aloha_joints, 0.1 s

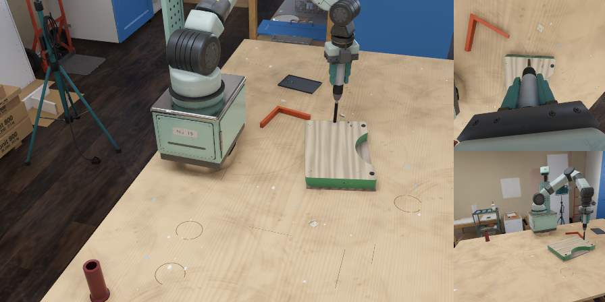R joints -81 54 -65 110 60 59 52, 370 239 966, 0 0 -100, 90 44 0, 32. Camera 557 -1236 1749, -30 76 -58, 94 34 -5
[-1.412, 0.949, -1.139, 1.914, 1.040, 1.030, 0.902, 0.34]

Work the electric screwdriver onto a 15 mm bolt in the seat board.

[-1.413, 0.949, -1.139, 1.915, 1.040, 1.028, 0.903, 0.00]
